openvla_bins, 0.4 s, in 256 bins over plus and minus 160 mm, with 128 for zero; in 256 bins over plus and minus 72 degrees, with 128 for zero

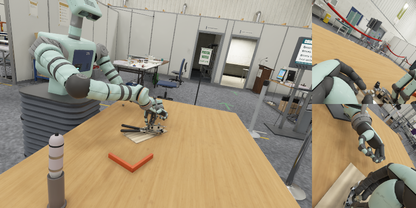R -39 104 979, -14 95 29, 72 -10 68, 13, tips 13 26 105, 20 52 105, 5 52 105. L 14 83 1058, -47 38 -80, -88 -26 39, 5, tips 15 -27 91, 15 -52 92, 6 -36 62. Base. Camera 449, 14 -94 -30

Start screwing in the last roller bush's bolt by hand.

129 128 128 137 67 108 40 128 128 128 128 128 128 128 128 128 128 128 128 128 128 128 16 128 128 128 128 128 128 128 128 128 128 128 128
